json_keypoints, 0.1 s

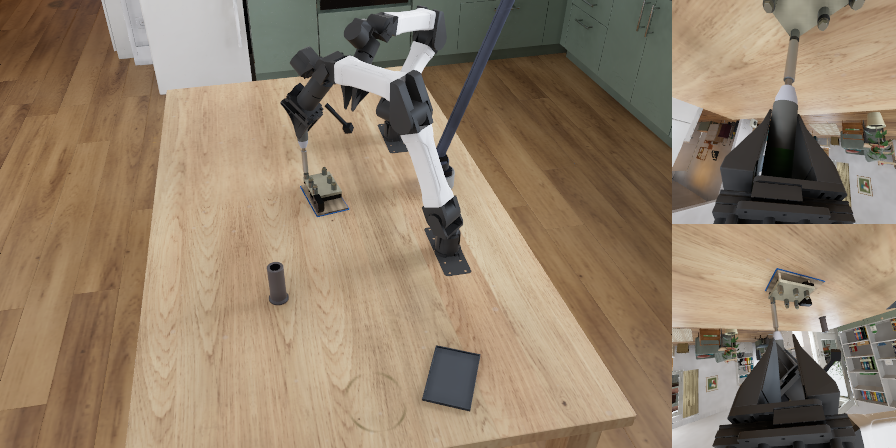R 226 -163 199, 52 52 -68, -71 71 -1, 22. L 379 -62 186, 46 -39 -80, 64 77 -1, 32. Camera 510 1535 1064, -11 -79 -60, -99 16 -4
{"right": {"points": [163.2, -225.7, 280.3, 241.1, -178.5, 199.3, 211.0, -148.5, 199.0]}, "left": {"points": [323.4, -15.0, 281.6, 395.2, -41.6, 185.7, 362.4, -81.4, 186.1]}}

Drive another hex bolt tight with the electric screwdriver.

{"right": {"points": [163.1, -225.6, 280.3, 241.2, -178.3, 199.6, 211.1, -148.3, 199.3]}, "left": {"points": [323.6, -15.1, 279.8, 393.7, -43.6, 183.8, 364.0, -79.6, 184.2]}}
